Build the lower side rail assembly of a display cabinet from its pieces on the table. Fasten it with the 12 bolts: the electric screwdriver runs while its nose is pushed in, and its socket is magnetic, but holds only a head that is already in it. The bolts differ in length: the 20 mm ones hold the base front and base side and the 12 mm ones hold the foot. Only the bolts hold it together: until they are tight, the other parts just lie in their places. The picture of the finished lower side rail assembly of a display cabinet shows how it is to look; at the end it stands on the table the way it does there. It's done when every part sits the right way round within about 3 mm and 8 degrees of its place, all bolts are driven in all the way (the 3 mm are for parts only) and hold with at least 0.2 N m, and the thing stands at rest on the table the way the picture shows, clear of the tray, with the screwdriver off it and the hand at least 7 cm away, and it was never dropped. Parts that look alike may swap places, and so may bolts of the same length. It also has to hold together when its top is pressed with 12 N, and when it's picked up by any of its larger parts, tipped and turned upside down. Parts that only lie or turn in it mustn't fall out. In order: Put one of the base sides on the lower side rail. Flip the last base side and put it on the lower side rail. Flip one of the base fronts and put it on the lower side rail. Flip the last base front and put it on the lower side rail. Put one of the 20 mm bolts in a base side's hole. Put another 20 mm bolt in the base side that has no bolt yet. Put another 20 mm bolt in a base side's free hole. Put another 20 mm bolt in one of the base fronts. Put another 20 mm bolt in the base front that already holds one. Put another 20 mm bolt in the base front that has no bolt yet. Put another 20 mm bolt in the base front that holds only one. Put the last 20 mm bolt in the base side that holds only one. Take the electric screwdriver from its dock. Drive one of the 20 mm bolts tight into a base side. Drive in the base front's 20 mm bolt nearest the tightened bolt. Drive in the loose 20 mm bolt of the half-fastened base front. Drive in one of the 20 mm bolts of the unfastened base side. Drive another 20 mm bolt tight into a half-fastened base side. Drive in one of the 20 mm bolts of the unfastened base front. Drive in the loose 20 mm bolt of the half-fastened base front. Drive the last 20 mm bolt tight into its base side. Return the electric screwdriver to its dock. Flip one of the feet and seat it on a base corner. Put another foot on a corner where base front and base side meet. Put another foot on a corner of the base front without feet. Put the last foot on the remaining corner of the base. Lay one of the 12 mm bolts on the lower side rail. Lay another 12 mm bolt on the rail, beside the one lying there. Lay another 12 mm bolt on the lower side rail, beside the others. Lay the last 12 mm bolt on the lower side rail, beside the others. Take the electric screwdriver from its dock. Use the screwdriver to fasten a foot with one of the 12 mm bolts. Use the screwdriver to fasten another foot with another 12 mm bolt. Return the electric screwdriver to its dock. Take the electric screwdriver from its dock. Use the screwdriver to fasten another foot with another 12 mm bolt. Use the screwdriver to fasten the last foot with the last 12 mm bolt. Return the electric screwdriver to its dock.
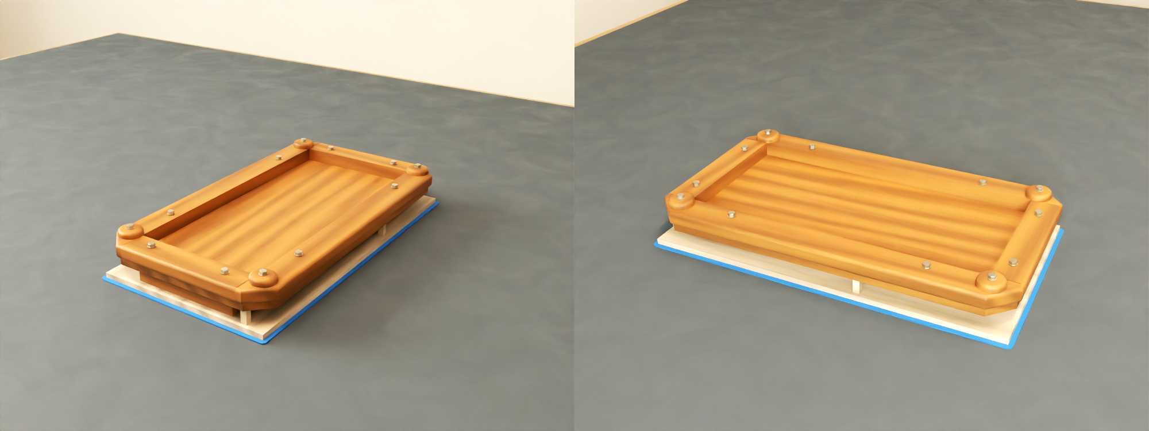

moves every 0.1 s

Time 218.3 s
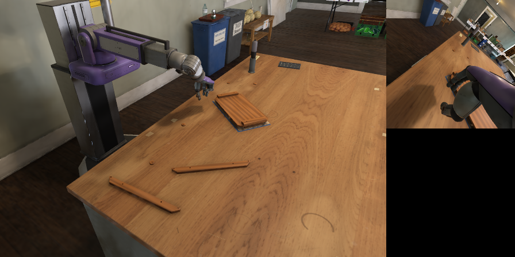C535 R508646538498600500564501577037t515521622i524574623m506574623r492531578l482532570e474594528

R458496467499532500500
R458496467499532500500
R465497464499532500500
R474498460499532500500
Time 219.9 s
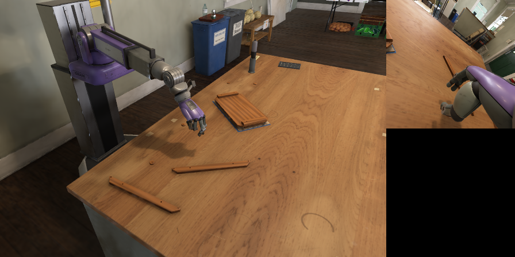C535 R503647463499600502565502424038t515521622i524574623m506574623r492531578l482532570e465595499

R513510469498517500500
R507504486
hold
hold
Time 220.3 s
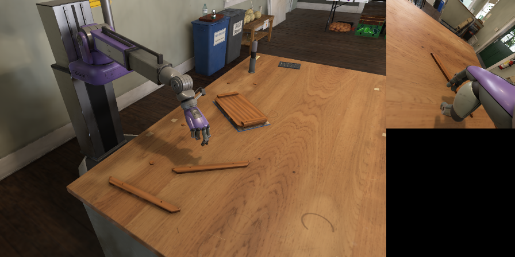C535 R507650455499600501552501415038t515521622i524574623m506574623r492531578l482532570e472597494

hold
R500500499500501500500
R506505485500509500500
R514512468500518500500
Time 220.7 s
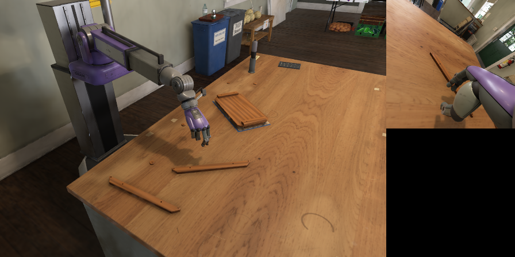C535 R508651453499600501549501413038t515521622i524574623m506574623r492531578l482532570e474598493

R518516457500523500500
R518517456499523500500
R515514461499520500500
R511509470499515500500
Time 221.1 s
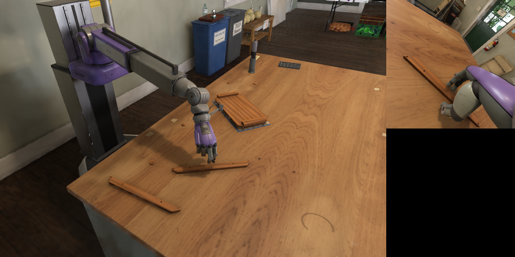C535 R514657438500600501523502403038t515521622i524574623m506574623r492531578l482532570e488604480

R506504483499509500500
hold
hold
hold
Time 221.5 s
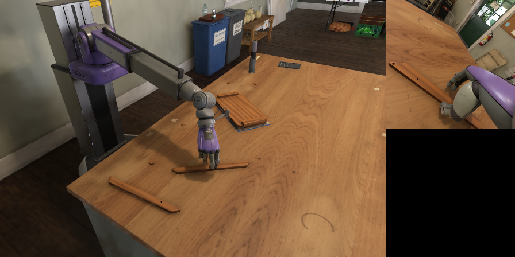C535 R517659432500600501512501401038t515521622i524574623m506574623r492531578l482532570e492606476

hold
hold
R499499500
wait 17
R499502500
R499509499
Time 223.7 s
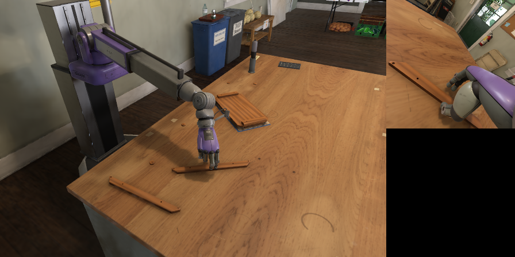C535 R516660431500600501512501401038t515521622i524574623m506574623r492531578l482532570e492606476

R499513499
R499514499
R499509500
R499504500
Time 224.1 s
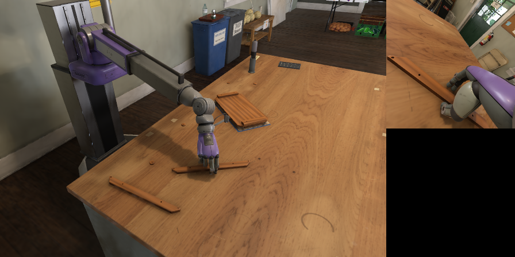C535 R516665431500600501512501401038t515521622i524574623m506574623r492531578l482532570e492611476

hold
hold
Rm500501500
hold
hold
Rm500501500
hold
hold
hold
Rm500501500
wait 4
R499500501
hold
Rt500501500i500499500m500500501
Rt500504500i500496500m500496500
hold
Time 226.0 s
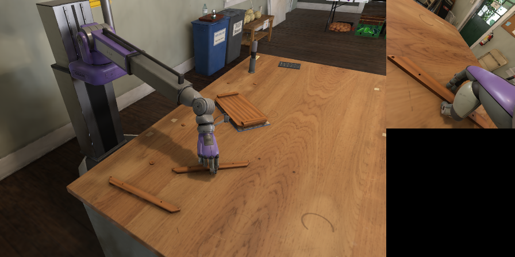C535 R516665431500600501512501401036t515523622i524573623m506574623r492531578l482532570e492611476

Rt500504500i500496500m500495500
Rt500503500i500496500m500495500
Rt500503500m500495500
Rt500503500i500496500m500495500
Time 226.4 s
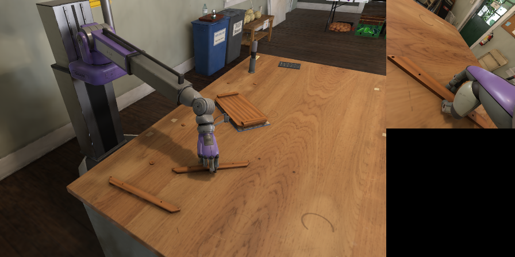C535 R516665431500600501512501401026t515527622i524567623m506568623r492531578l482532570e492611476

Rt500499500i500496500m500495500
Ri500496500m500495500
Rt500498500i500501500m500495500
Rm500495500
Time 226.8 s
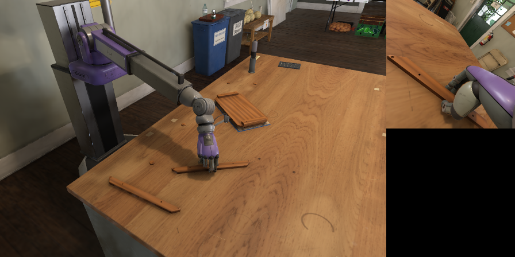C535 R516666431500600501512501401023t515526622i524565623m506564623r492531578l482532570e492611476

Rm500497500
Rt500504499i500497500m500498499r500500499
Rt501509498i499494499m500497498r500499496l501499496
hold
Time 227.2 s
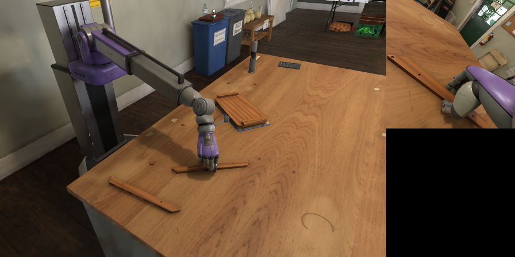C535 R516666431500600501512501401021t515527621i523564623m507562622r492531576l482532568e492611476

Ri500496499m499496498r500499496l502499496
Rr500499496l501499496
Rm500496499r500499496l501499496
Rr500499496l501499496
R499492500m500497499r500499496l501500496
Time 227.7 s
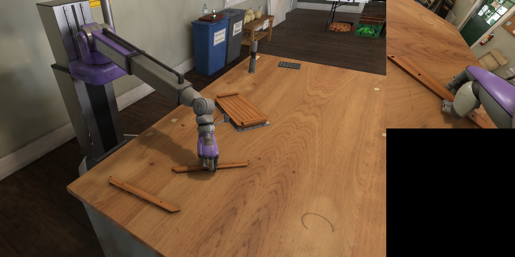C535 R516666431500600501512501401021t515527621i524564623m506562622r492529571l484530563e492611476

R498482500500501500500r500499496
R489475503500503500500r500499496l500500498
R476473507500505500500r500500496l500500498
R464479510500506501500
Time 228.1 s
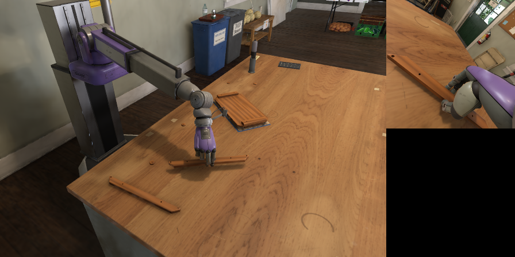C535 R512658432500600501509501400021t515527621i524564623m506562622r492528567l484530559e489604477

R459486511500508501500
R458499510500508501500r500501498
R459510510500508501500r500501498
R466516509500507501500
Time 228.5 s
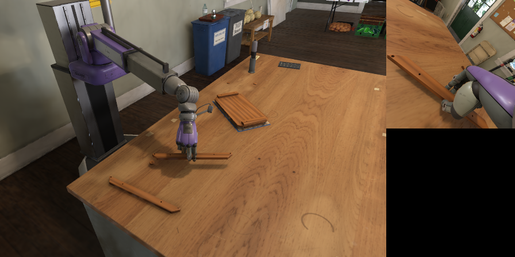C535 R495657436499600501498501400021t515527621i524564623m506562622r492529565l484531558e476603482

R473514507500505501500
R484509504501503501500t500508498
R493503501
Ri499496499
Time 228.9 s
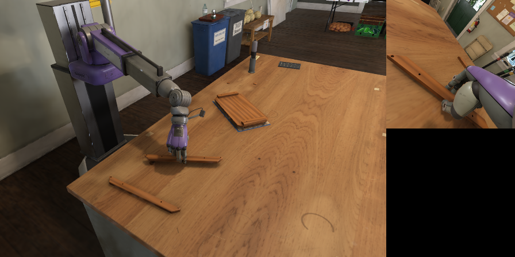C535 R488661438498600502493502400021t515527621i524564623m506562622r492529565l483531558e471607484

hold
hold
hold
R499502501499500500500
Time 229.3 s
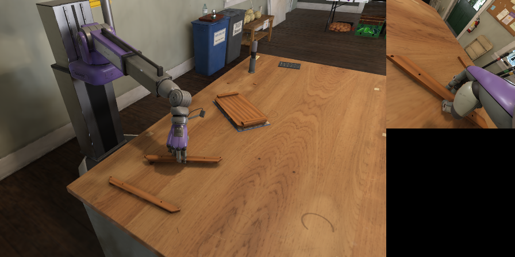C535 R488661438498600502493502400021t515527621i524564623m506562622r492529565l483531558e471607484

R499506501
R499508500499500500500
R499507500
R499504500
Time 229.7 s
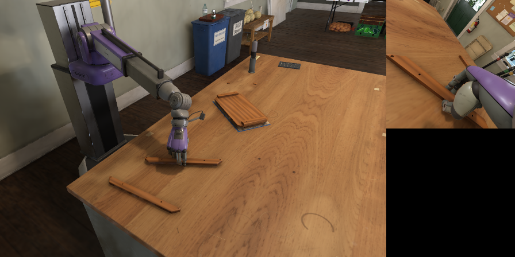C535 R488664438498600501493501400021t515527621i524564623m506562622r492529565l483531558e471609485

hold
hold
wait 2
Rt501506499i500497500m500497499
Rt500502500i500499500m500499500
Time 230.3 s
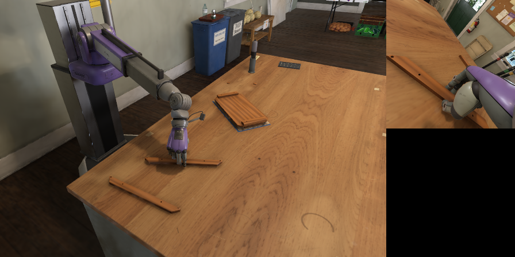C535 R488664438498600501493500400021t515527622i524564623m506562623r492529565l483531558e471610485

Rt500499500i500500499m500501500r500499500
Ri500501500r500500499
Ri500501500m500501500r500500499
Rt500499500i500501500m500501500r500501500
